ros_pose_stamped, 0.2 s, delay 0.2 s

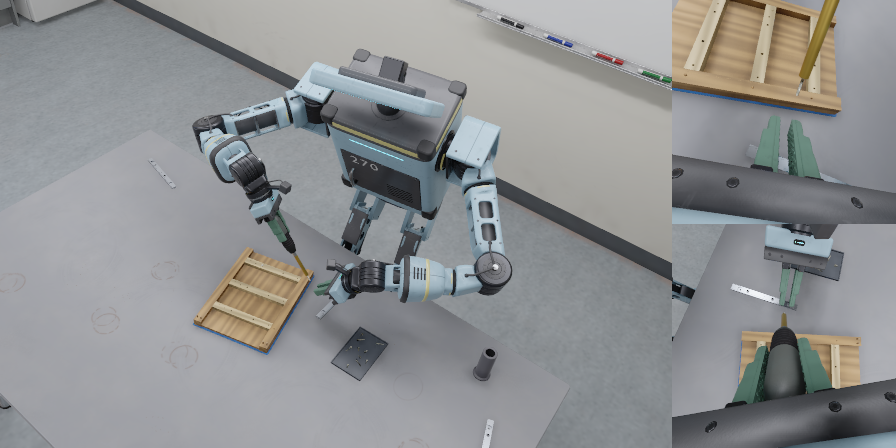R 475 -113 998, 0 55 -84, 92 33 21, 31. L 477 15 845, 0 -71 -70, -100 -4 4, 11. Base. Camera 1486 517 2212, -65 -30 -70, -48 87 7
right_pose: {position: {x: 0.4746, y: -0.1134, z: 0.9980}, orientation: {x: -0.530, y: -0.799, z: -0.237, w: 0.159}}
right_gripper: {position: 0.0306}
left_pose: {position: {x: 0.4774, y: 0.0145, z: 0.8448}, orientation: {x: 0.671, y: -0.634, z: 0.265, w: 0.278}}
left_gripper: {position: 0.0106}
base: {forward: 0.0000, left: 0.0000, turn_left: 0.000}

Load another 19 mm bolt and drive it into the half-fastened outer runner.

right_pose: {position: {x: 0.4642, y: -0.1226, z: 0.9973}, orientation: {x: -0.747, y: -0.632, z: -0.132, w: 0.158}}
right_gripper: {position: 0.0000}
left_pose: {position: {x: 0.4935, y: 0.0820, z: 0.8269}, orientation: {x: 0.792, y: -0.567, z: 0.135, w: 0.183}}
left_gripper: {position: 0.0136}
base: {forward: 0.0000, left: -0.0001, turn_left: 0.000}
